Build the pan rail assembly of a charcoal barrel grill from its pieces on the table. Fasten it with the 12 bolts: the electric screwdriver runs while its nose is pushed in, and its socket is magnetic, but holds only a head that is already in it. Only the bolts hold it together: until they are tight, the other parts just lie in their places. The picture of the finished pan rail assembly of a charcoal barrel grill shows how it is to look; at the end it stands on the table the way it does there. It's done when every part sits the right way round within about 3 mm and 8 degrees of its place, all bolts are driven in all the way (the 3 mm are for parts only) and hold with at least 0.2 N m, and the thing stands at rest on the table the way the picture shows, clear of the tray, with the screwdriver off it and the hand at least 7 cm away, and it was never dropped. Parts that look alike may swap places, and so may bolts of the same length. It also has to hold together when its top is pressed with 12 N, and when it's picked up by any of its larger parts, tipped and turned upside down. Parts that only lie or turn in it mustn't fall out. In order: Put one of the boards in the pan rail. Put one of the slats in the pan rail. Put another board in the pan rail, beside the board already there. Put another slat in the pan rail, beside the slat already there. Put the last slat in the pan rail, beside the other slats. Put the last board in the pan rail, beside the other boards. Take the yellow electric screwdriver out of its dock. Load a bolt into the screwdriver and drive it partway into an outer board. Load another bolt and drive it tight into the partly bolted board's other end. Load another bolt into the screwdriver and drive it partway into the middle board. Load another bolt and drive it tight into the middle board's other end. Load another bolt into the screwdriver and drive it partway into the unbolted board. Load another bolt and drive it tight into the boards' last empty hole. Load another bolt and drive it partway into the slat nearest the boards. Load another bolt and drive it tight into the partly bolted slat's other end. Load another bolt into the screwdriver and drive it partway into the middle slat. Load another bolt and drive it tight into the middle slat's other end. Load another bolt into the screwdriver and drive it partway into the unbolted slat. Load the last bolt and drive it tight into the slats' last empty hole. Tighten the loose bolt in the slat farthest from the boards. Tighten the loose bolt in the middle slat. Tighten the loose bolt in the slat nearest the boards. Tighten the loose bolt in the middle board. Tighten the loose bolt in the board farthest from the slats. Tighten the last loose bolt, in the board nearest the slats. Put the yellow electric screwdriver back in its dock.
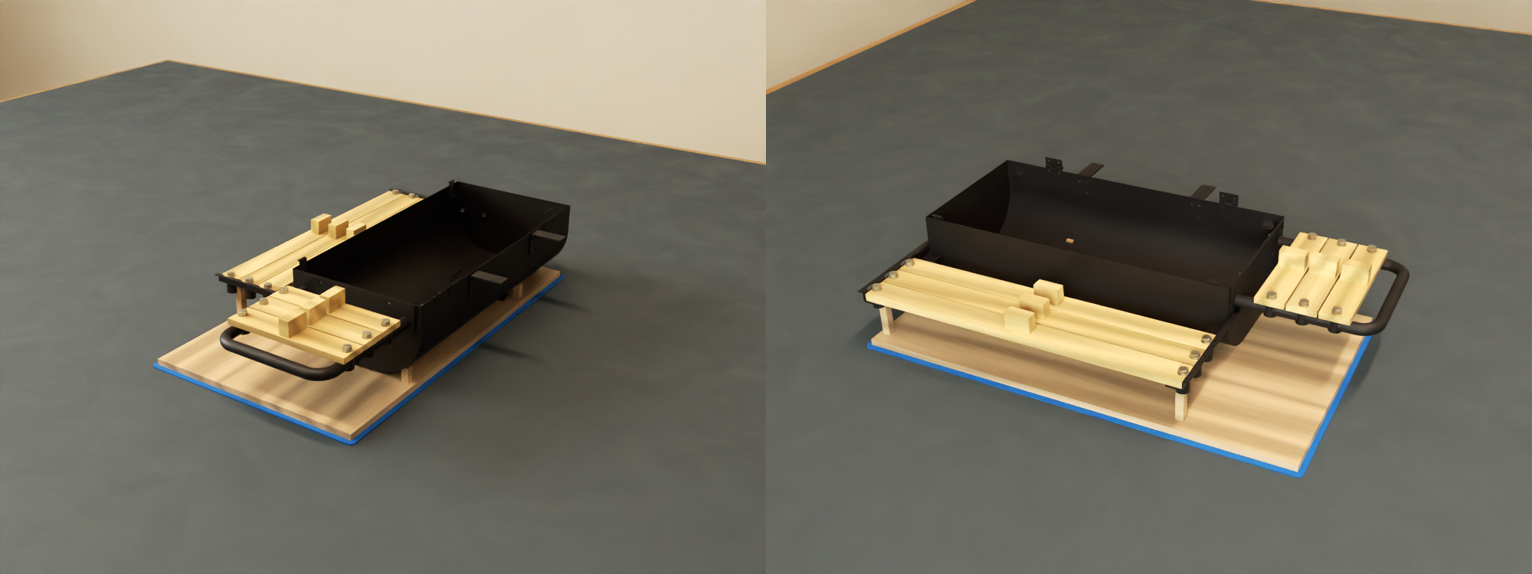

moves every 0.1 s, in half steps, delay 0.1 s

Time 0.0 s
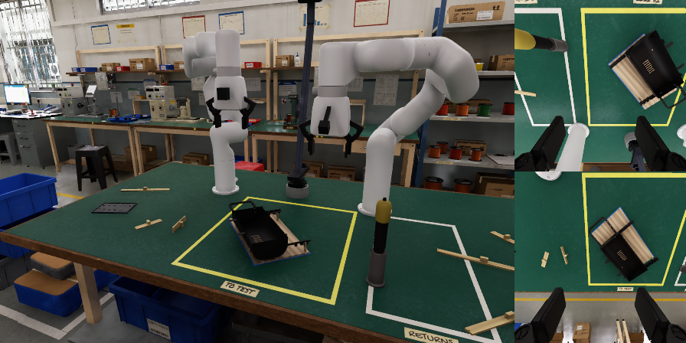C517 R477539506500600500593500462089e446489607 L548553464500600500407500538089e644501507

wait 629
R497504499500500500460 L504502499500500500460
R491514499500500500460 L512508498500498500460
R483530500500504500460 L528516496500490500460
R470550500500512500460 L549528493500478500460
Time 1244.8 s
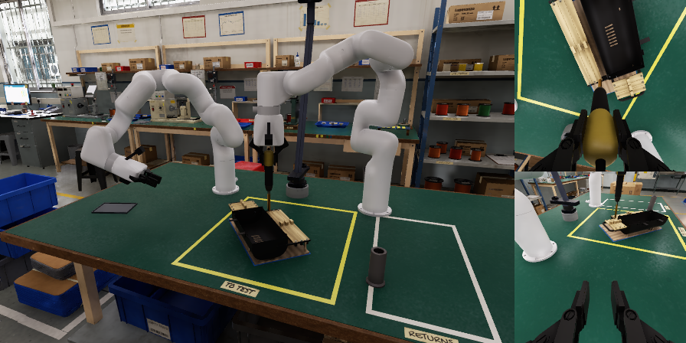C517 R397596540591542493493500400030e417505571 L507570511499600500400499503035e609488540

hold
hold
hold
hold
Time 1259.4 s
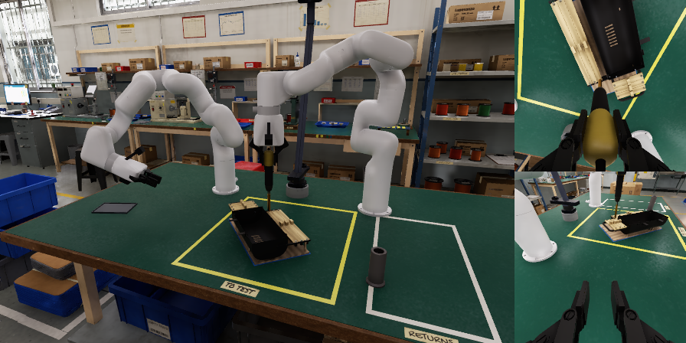C517 R397596540591542493493500400030e417505571 L507570511499600500400499503035e609488540

hold
L499494498
L499496498
L499498498
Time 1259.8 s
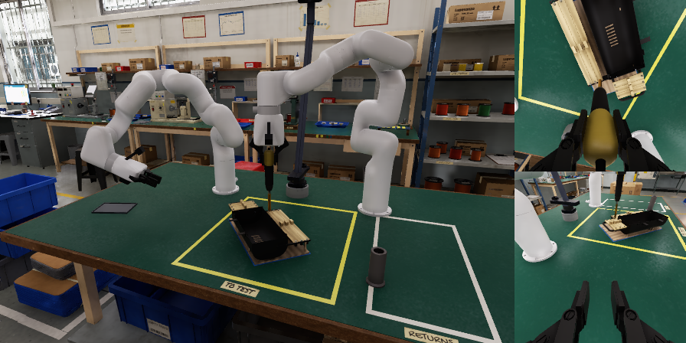C517 R397596540591542493493500400030e417505571 L507570511499600500400499503035e609488540

L500500500
L500500500
L500502500
L500502500
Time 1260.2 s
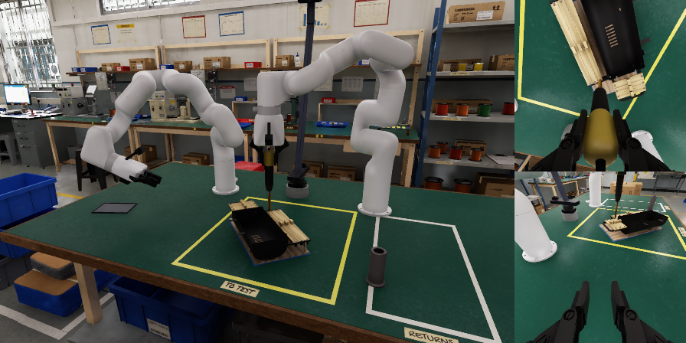C517 R397596540591542493493500400030e417505571 L507570511499600500400499503035e609488540

hold
hold
hold
hold
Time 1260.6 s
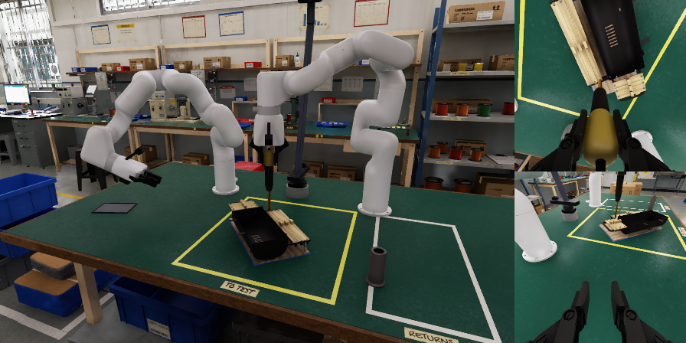C517 R397596540591542493493500400030e417505571 L507570511499600500400499503035e609488540

hold
hold
hold
hold
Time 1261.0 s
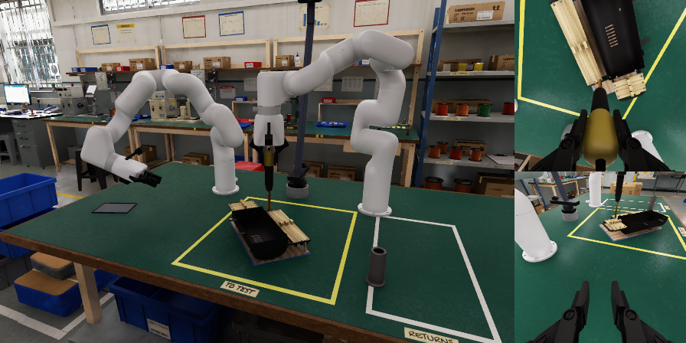C517 R397596540591542493493500400030e417505571 L507570511499600500400499503035e609488540

hold
hold
hold
hold
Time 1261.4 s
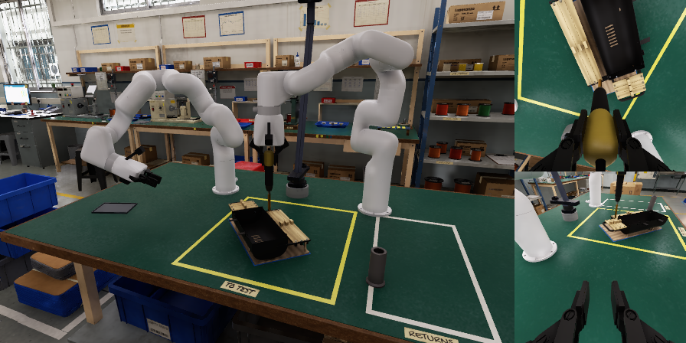C517 R397596540591542493493500400030e417505571 L507570511499600500400499503035e609488540

hold
hold
hold
hold
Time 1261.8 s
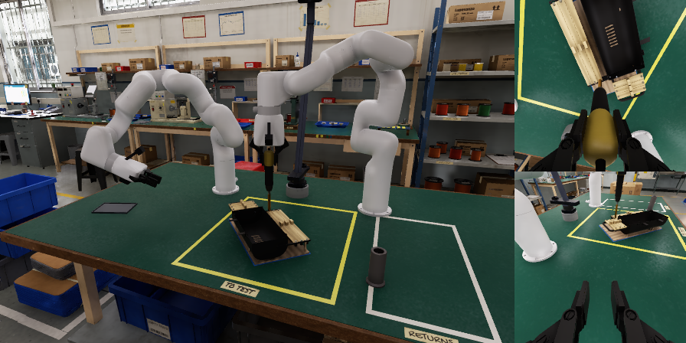C517 R397596540591542493493500400030e417505571 L507570511499600500400499503035e609488540

hold
hold
hold
hold
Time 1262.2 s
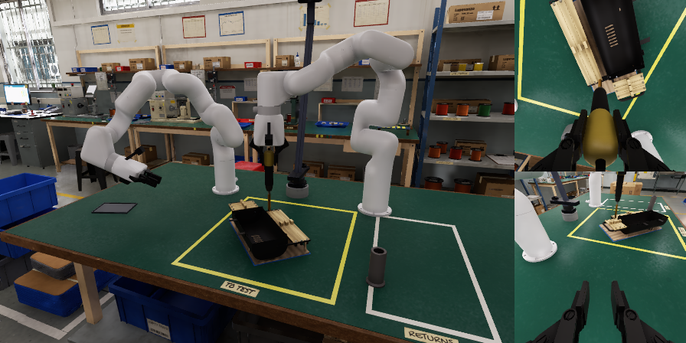C517 R397596540591542493493500400030e417505571 L507570511499600500400499503035e609488540

hold
hold
hold
hold
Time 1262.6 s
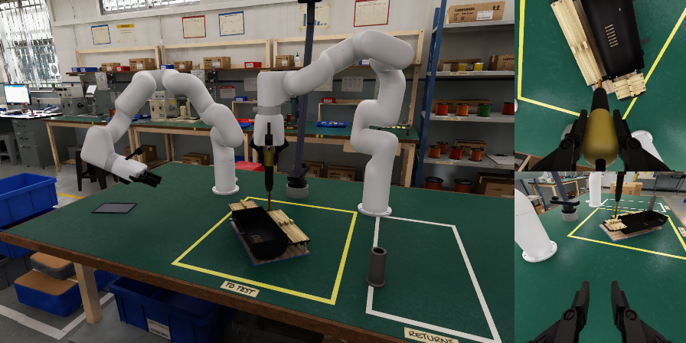C517 R397596540591542493493500400030e417505571 L507570511499600500400499503035e609488540

hold
hold
hold
hold
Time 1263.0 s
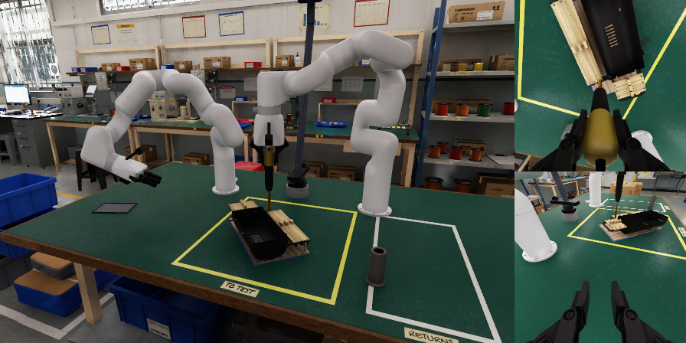C517 R397596540591542493493500400030e417505571 L507570511499600500400499503035e609488540

hold
hold
hold
hold
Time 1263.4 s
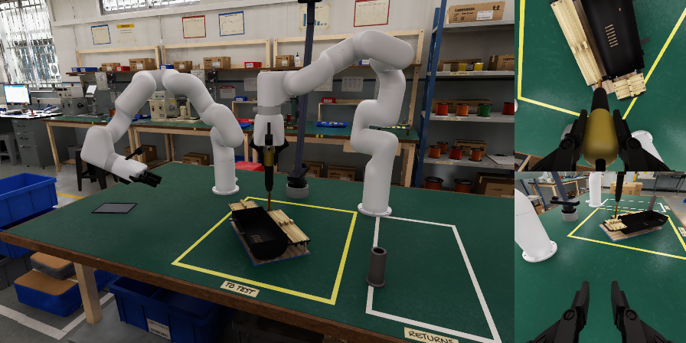C517 R397596540591542493493500400030e417505571 L507570511499600500400499503035e609488540

hold
hold
hold
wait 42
L500504500
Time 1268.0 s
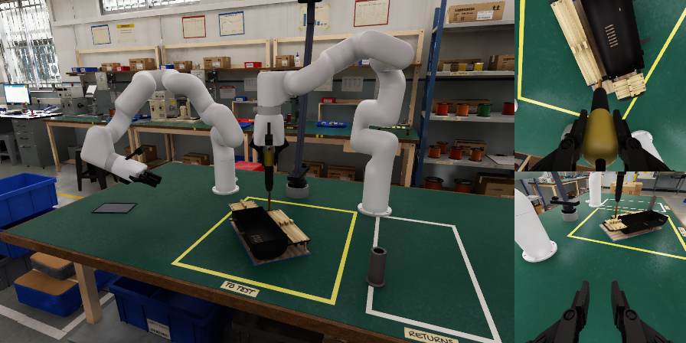C517 R397596540591542493493500400030e417505571 L507570511499600500400499503035e609488540

L500508500
L500510500
L501512502
L503512501
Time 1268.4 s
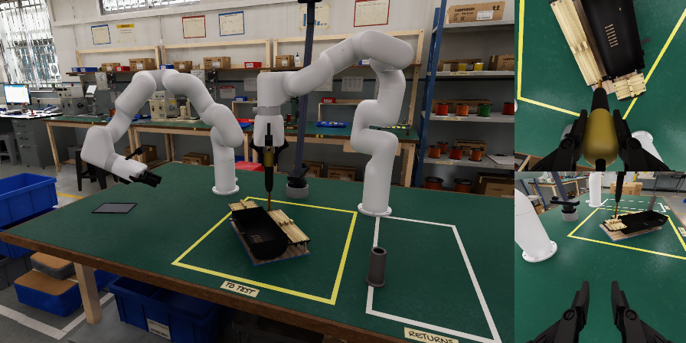C517 R397596540591542493493500400030e417505571 L507571511499600500400499503035e608488539

L503508501
hold
L500508500
L500508500
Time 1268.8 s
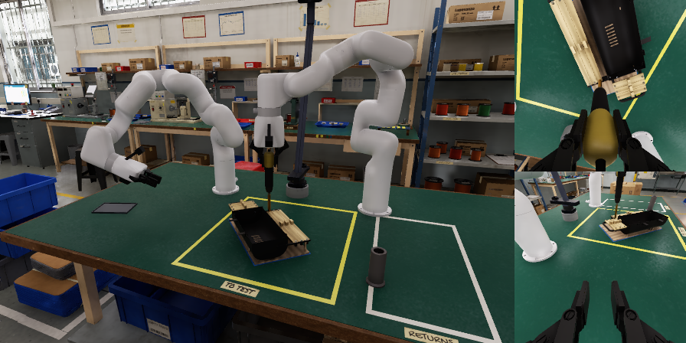C517 R397596540591542493493500400030e417505571 L507571511499600499400499503035e609488540

hold
L502508499
hold
hold
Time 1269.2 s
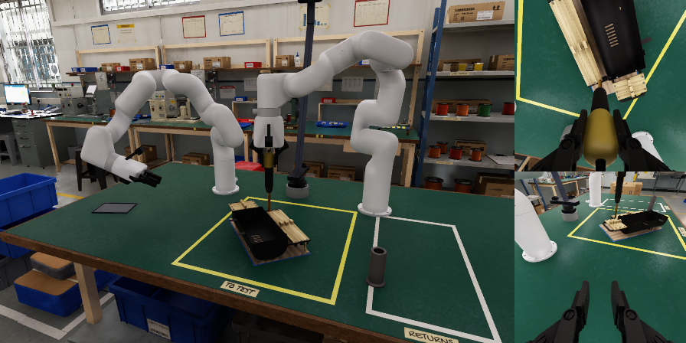C517 R397596540591542493493500400030e417505571 L507571511499600500400499503035e608488539

hold
hold
hold
hold
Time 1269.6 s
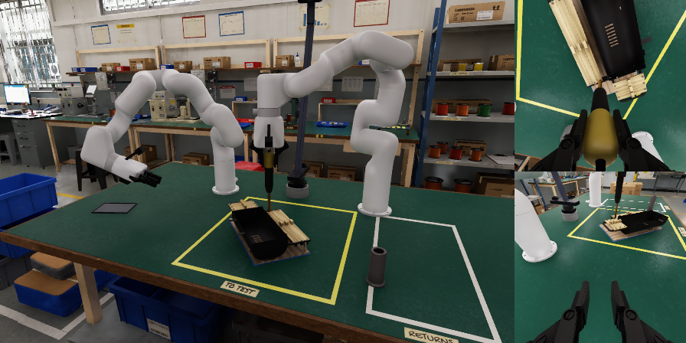C517 R397596540591542493493500400030e417505571 L507572511499600500400499503035e608488539

L500508500
hold
L502508499
L502508499
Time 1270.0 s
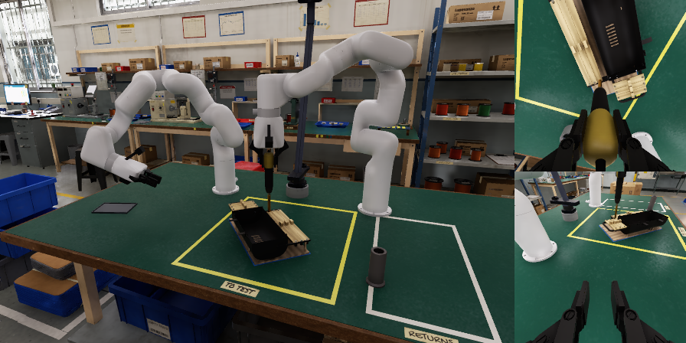C517 R397596540591542493493500400030e417505571 L507572511499600500400499503035e608488539

hold
hold
L500508500
hold
hold
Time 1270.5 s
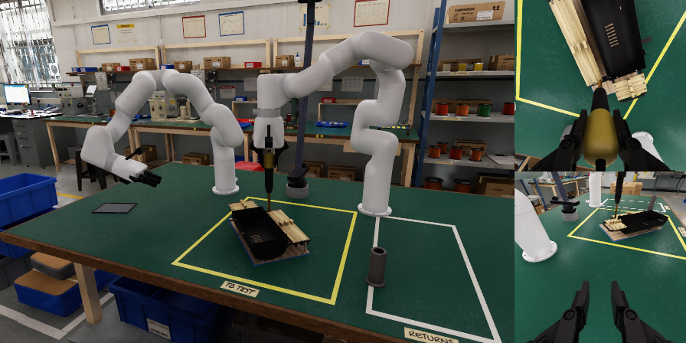C517 R397596540591542493493500400030e417505571 L507572511499600500400499503035e608488539

hold
L502510499
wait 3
L501510502
hold
hold
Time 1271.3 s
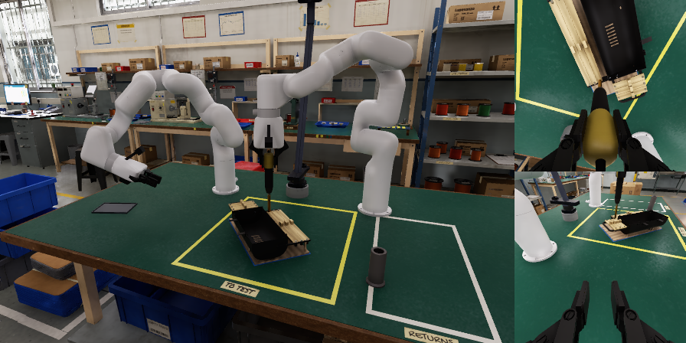C517 R397596540591542493493500400030e417505571 L507572511499600499400499503035e608488539

L502510499
hold
hold
hold
